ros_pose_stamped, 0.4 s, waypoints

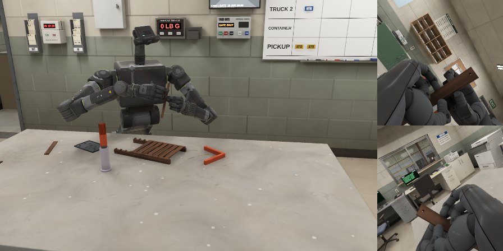R 520 16 287, 0 96 -28, 97 7 25, 7, tips 17 32 106, 18 63 108, 6 45 63, -10 43 56, -22 42 51. L 528 -9 265, 1 -95 32, -96 -9 -25, 7, tips 18 -31 106, 18 -62 108, 7 -45 63, -10 -43 56, -22 -42 51. Base. Camera 1980 -471 618, -88 36 -31, 38 93 -1
right_pose: {position: {x: 0.5198, y: 0.0157, z: 0.2872}, orientation: {x: -0.487, y: -0.634, z: -0.475, w: 0.367}}
right_gripper: {position: 0.0071}
right_thumb: {thumb_x: 0.0172, thumb_y: 0.0316, thumb_z: 0.1063}
right_index: {index_x: 0.0178, index_y: 0.0629, index_z: 0.1076}
right_middle: {middle_x: 0.0060, middle_y: 0.0446, middle_z: 0.0629}
right_ring: {ring_x: -0.0101, ring_y: 0.0430, ring_z: 0.0558}
right_little: {little_x: -0.0217, little_y: 0.0420, little_z: 0.0509}
left_pose: {position: {x: 0.5285, y: -0.0093, z: 0.2655}, orientation: {x: 0.355, y: -0.460, z: 0.649, w: 0.491}}
left_gripper: {position: 0.0073}
left_thumb: {thumb_x: 0.0179, thumb_y: -0.0310, thumb_z: 0.1063}
left_index: {index_x: 0.0179, index_y: -0.0617, index_z: 0.1078}
left_middle: {middle_x: 0.0066, middle_y: -0.0449, middle_z: 0.0625}
left_ring: {ring_x: -0.0100, ring_y: -0.0427, ring_z: 0.0560}
left_little: {little_x: -0.0216, little_y: -0.0417, little_z: 0.0507}
base: {forward: 0.0000, left: 0.0000, turn_left: 0.000}

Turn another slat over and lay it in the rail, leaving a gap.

right_pose: {position: {x: 0.5198, y: 0.0158, z: 0.2871}, orientation: {x: -0.487, y: -0.635, z: -0.475, w: 0.367}}
right_gripper: {position: 0.0115}
right_thumb: {thumb_x: 0.0172, thumb_y: 0.0290, thumb_z: 0.1063}
right_index: {index_x: 0.0177, index_y: 0.0658, index_z: 0.1075}
right_middle: {middle_x: 0.0061, middle_y: 0.0444, middle_z: 0.0627}
right_ring: {ring_x: -0.0102, ring_y: 0.0428, ring_z: 0.0560}
right_little: {little_x: -0.0213, little_y: 0.0418, little_z: 0.0514}
left_gripper: {position: 0.0000}
left_thumb: {thumb_x: 0.0186, thumb_y: -0.0352, thumb_z: 0.1039}
left_index: {index_x: 0.0191, index_y: -0.0548, index_z: 0.1048}
left_middle: {middle_x: 0.0066, middle_y: -0.0450, middle_z: 0.0624}
left_ring: {ring_x: -0.0101, ring_y: -0.0421, ring_z: 0.0563}
left_little: {little_x: -0.0211, little_y: -0.0411, little_z: 0.0512}
base: {forward: 0.0001, left: 0.0000, turn_left: 0.000}
